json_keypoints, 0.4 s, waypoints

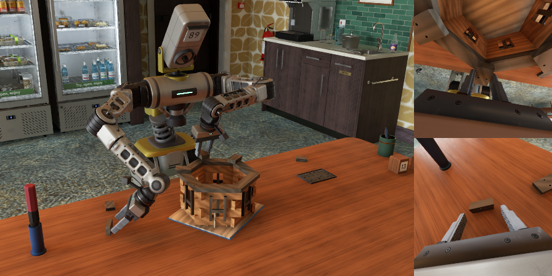R 403 -422 34, -35 -62 -71, -87 49 0, 77. L 343 -49 199, -34 2 -94, -4 -100 0, 33. Base. Camera 1688 -857 827, -80 49 -34, 52 85 1
{"right": {"points": [444.7, -348.0, 118.8, 445.7, -445.6, 33.6, 360.8, -398.0, 33.8]}, "left": {"points": [384.1, -50.8, 311.7, 342.0, -75.1, 198.8, 344.3, -22.0, 199.0]}, "base": [0.0, 0.0, 0.000]}

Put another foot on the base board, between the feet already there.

{"right": {"points": [445.1, -348.2, 120.0, 446.3, -445.9, 34.9, 360.9, -398.0, 35.0]}, "left": {"points": [384.7, -50.7, 304.1, 343.3, -70.2, 191.1, 345.1, -27.6, 191.2]}, "base": [0.1, -0.1, 0.000]}
